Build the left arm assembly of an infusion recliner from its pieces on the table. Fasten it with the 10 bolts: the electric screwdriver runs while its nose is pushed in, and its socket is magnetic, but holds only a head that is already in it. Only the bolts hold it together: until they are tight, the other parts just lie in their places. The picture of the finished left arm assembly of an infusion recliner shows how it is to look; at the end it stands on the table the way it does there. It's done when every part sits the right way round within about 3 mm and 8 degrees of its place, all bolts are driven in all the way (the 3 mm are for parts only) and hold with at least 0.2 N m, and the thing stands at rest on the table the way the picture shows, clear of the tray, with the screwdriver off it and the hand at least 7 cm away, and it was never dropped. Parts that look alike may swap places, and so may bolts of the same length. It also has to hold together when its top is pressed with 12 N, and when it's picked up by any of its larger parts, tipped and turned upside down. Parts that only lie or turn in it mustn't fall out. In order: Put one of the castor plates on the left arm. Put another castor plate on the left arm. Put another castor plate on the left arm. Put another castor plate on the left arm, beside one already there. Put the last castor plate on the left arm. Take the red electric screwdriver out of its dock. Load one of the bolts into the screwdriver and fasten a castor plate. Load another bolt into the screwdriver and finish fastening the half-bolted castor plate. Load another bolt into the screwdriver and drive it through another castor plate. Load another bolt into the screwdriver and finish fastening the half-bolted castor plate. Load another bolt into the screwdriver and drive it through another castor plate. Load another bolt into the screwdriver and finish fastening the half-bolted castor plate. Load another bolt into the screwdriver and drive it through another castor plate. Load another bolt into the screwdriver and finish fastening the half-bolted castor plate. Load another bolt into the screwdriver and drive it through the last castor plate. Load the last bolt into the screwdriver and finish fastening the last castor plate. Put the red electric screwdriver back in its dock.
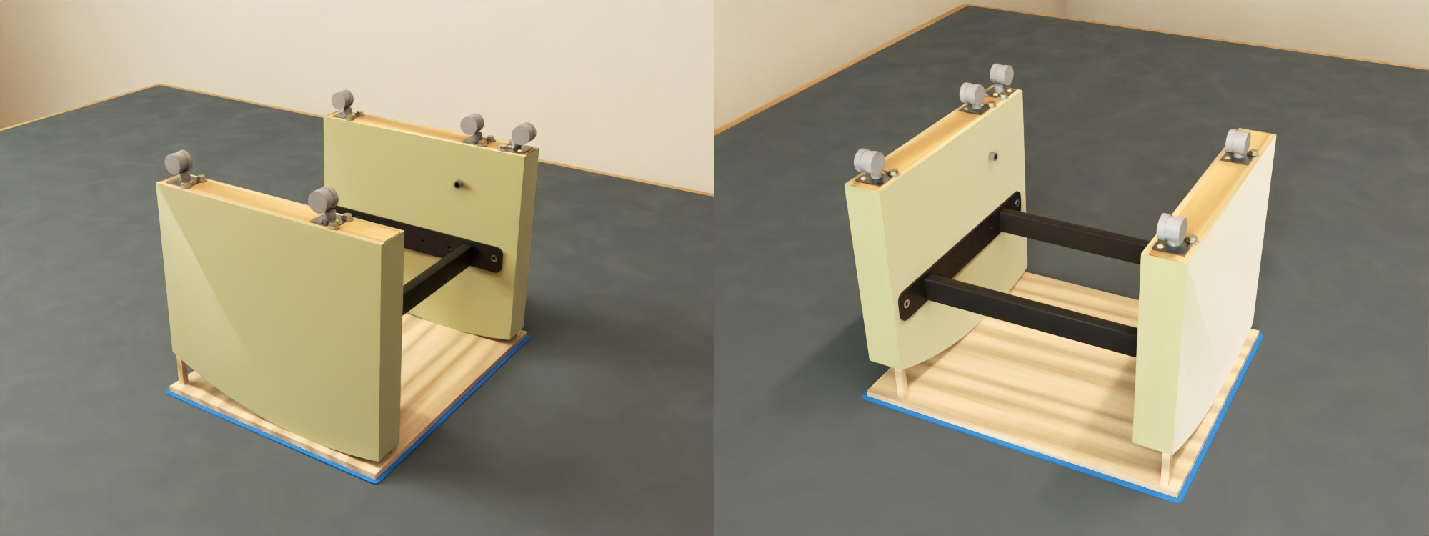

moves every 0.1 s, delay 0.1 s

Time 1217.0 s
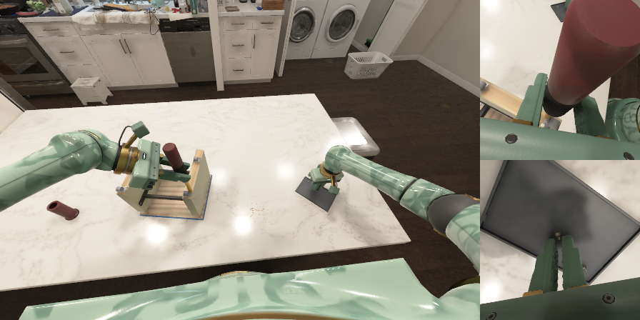C552 R583670340501600500401501489007e609585280 L465598316576563515521499402029e372566255

R500502500
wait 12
R500500500
hold
hold
hold
hold
hold
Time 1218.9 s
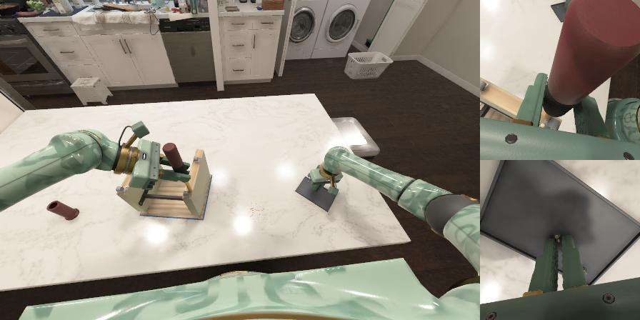C552 R583671341501600500401501489007e609585280 L465598316576563515521499402029e373566255

hold
hold
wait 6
R500499499
hold
hold
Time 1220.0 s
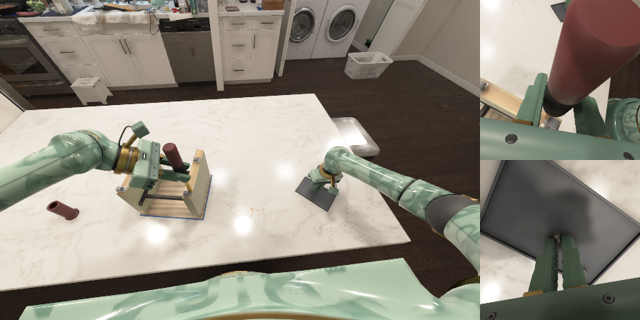C552 R583670340501600500401501489007e609585280 L465598316576563515521499402029e373566255

hold
hold
hold
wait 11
R501500501
hold
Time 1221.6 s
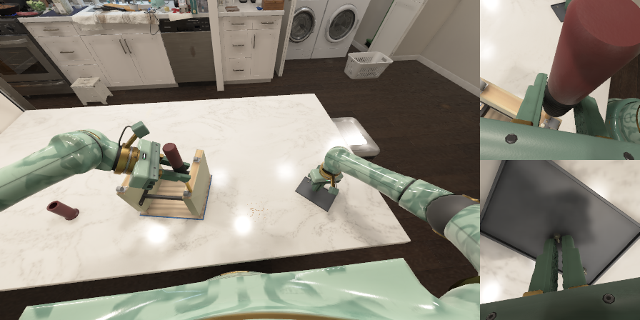C552 R583670340501600500401501489007e609585280 L465598316576563515521499402029e373566255

hold
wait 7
R500500500500500500493
hold
hold
hold
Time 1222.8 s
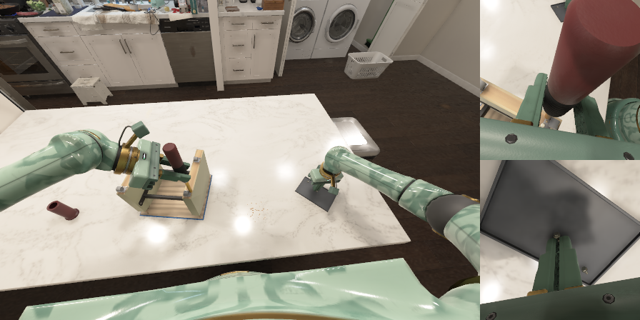C552 R584670341501600500401501489002e609585280 L465598316576563515521499402029e373566255

hold
hold
hold
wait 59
R500498500 L501503499
R499495500 L501501500
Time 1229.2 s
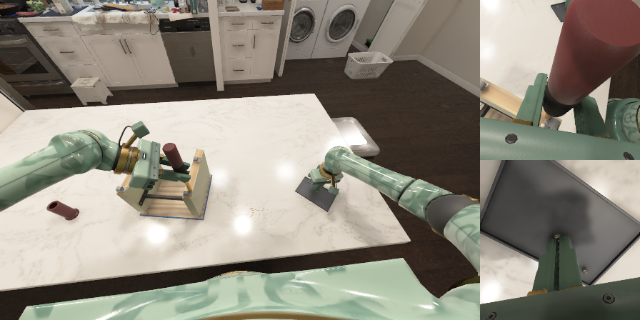C552 R584670341501600500401501489002e609585280 L465598316576563515521499402029e373566255

R497490500500502501500 L501497500
R493485500500506503500 L501492500
R485482500500512507500 L501486500
R475481500500520512500 L502476500
R466482500499527516500 L504475503500497499500
